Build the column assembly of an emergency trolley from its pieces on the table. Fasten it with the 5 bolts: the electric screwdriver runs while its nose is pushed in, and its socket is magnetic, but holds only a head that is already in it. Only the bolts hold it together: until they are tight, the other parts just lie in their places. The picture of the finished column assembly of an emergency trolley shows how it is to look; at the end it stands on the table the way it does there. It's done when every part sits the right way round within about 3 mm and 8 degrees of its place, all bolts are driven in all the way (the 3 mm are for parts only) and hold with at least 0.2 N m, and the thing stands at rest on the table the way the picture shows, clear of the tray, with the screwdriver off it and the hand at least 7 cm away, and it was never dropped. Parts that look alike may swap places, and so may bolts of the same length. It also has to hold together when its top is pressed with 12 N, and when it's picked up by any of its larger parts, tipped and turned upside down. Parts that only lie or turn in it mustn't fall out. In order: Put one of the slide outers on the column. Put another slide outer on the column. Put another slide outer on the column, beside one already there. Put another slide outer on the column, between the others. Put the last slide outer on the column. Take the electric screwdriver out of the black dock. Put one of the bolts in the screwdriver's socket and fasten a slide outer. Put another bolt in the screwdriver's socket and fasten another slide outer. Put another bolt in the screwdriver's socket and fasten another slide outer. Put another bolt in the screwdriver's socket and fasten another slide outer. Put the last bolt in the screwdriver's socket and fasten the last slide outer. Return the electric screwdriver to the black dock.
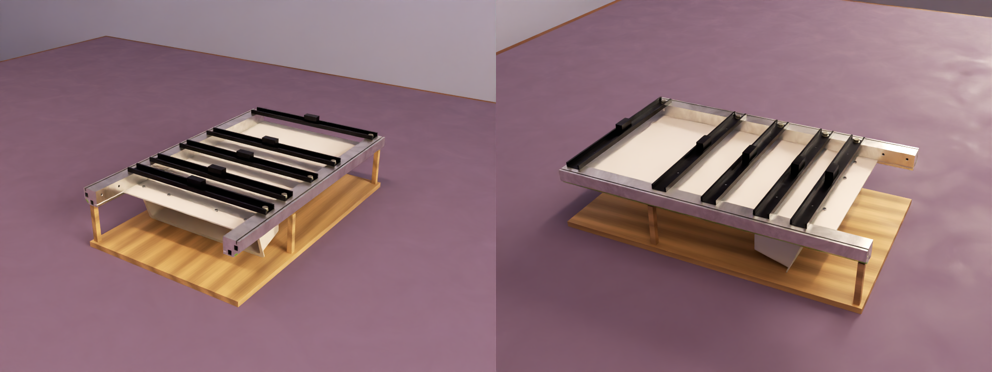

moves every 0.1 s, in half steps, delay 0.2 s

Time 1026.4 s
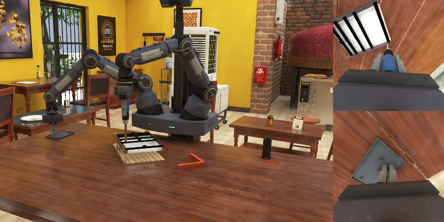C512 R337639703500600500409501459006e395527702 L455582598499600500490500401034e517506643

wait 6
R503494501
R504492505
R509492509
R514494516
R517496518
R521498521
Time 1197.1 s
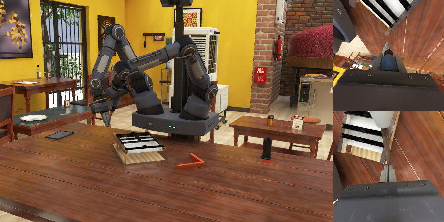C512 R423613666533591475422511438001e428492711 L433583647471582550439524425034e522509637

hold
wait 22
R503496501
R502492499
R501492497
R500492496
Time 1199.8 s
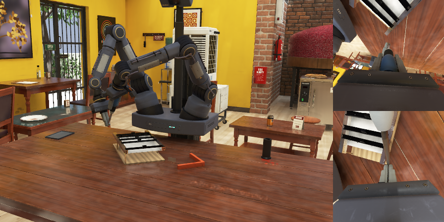C512 R423613665533591475422511438001e428491712 L433583647471582550439524425034e522509637

hold
hold
R503498501
R504498500
hold
R504496503
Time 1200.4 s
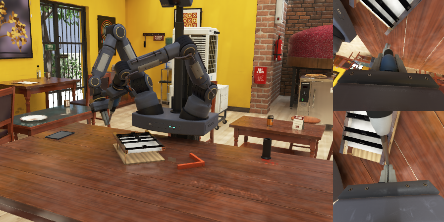C512 R423611664533591475422511438001e429491712 L433583647471582550439524425034e522509637

hold
R502496504
R499496503
R498498501
R499500498
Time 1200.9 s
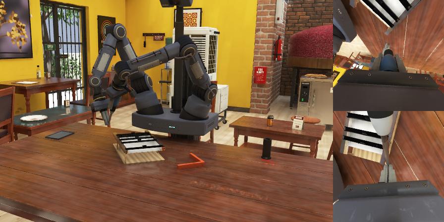C512 R423611665533591475422511438001e429491712 L433583647471581550439525425034e522509637

R500500496
R503498496 L503496501496510506500
R506498499498500501500 L505496502492524515500
R507496501 L504498503491530518500
R506496504 L503498501490532520500
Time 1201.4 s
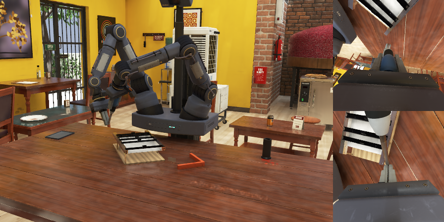C512 R423611664533591475422511438001e429491712 L433583646471582550434520428034e522509636

R504496505 L501498502490532520500
R500496504 L501498502490532520500
L502498499490530520500
R499498498 L504498498487530519500
L503498501487532519500
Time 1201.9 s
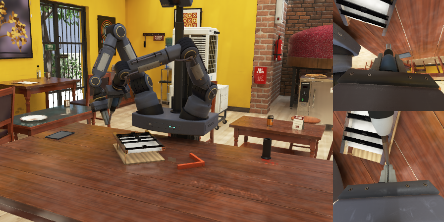C512 R423611665532591474422510438001e429491713 L433583647471581551413500450034e523511634

R502498499 L503498501489532518500
L503498501489532518500
R504498500 L501498502489532518500
L503498501489530518500
L504498503489530518500
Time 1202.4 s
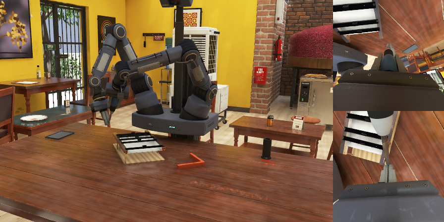C512 R423611664532591475422510438001e429491712 L434583646471582550404479480034e525513631

R503496501 L503498501490532520500
R501496502 L503498501490532520500
L503498501490532520500
L503498501489532518500
L503498501489532518500
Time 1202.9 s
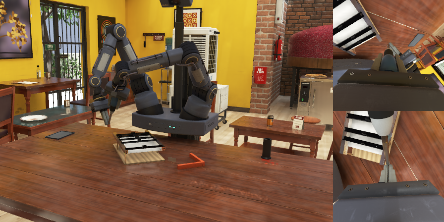C512 R423611664532591475422510438001e429491712 L434583646472581551409461511034e525516628

L503498501489530518500
L503498501493516510500
L504498503501496497500e494494507
L504498503504490494500
hold
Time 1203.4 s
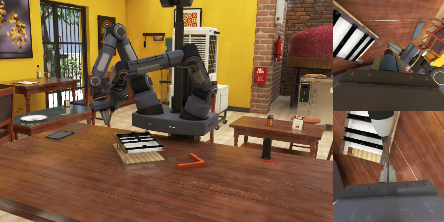C512 R423611664532591474422510438001e429491713 L434583646472582551419451534034e526518626

L503496501501498497500
hold
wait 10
R501502502
R499504503
R498506505
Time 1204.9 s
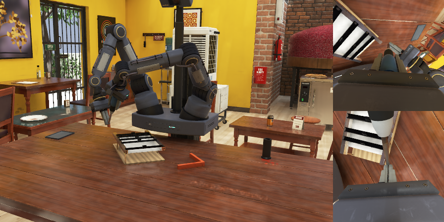C512 R423611664533591474422510438001e429491713 L434583647472582550417453529034e526517628

R499508507
R501506506 L503498501504490494500
R500504504 L503498501507478488500
L503496501510472484500
L503496501511470482500
